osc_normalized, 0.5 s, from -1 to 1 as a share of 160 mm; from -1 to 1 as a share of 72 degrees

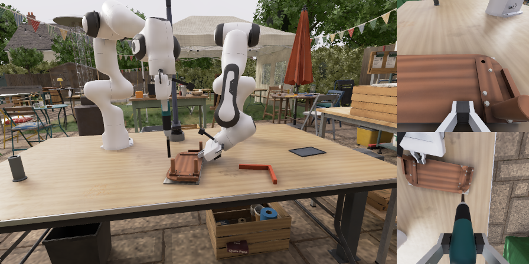R 557 -50 288, 0 1 -100, 100 -7 0, 31. L 394 94 34, -21 -83 -52, -97 24 -1, 0. Camera 1301 -38 380, -96 13 -25, 14 99 -3

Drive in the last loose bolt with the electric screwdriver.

[0.012, -0.011, 0.001, 0.000, 0.000, 0.000, 0.46, 0.000, 0.000, 0.000, 0.000, 0.000, 0.000, 1.00]
